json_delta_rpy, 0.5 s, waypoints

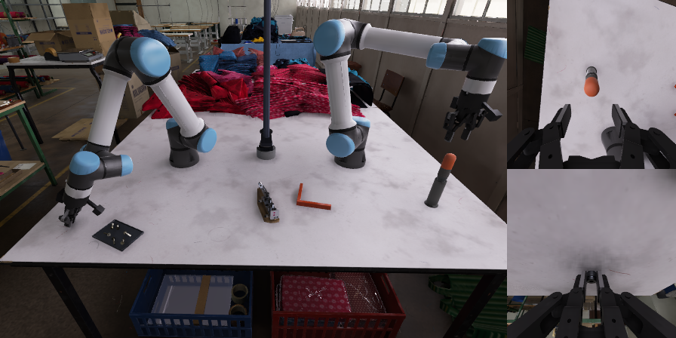R 543 -713 29, 0 -50 -87, 100 0 0, 15. L 394 647 295, 0 0 -100, 26 -97 0, 60. Camera 1267 -17 686, -85 -3 -52, -3 100 -1

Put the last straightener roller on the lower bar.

{"right": {"position": {"x": -0.8, "y": -1.6, "z": 10.9}, "rotation": {"roll": 2.2, "pitch": 0.0, "yaw": 0.0}, "grip": 0.14}}
